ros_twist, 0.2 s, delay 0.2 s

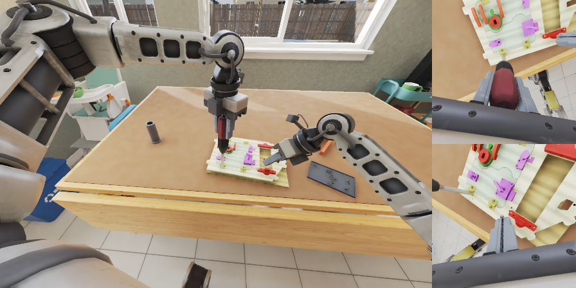R 480 -30 88, 3 54 -84, 72 -60 -35, 2. L 454 123 195, 1 -1 -100, -42 -91 0, 34. Base. Head 20 42. Camera 118 28 457, 70 25 -67, 34 -94 0

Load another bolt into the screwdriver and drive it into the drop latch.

right_twist: {linear: {x: -0.042, y: 0.174, z: -0.056}, angular: {x: 0.35, y: -0.78, z: 1.00}}
right_gripper: {position: 0.000}
left_twist: {linear: {x: 0.004, y: 0.003, z: -0.005}, angular: {x: 0.00, y: 0.00, z: 0.00}}
left_gripper: {position: 0.000}
cmd_vel: {linear: {x: 0.000, y: 0.000}, angular: {z: 0.00}}
head: {pan: 0.00, tilt: 0.00}
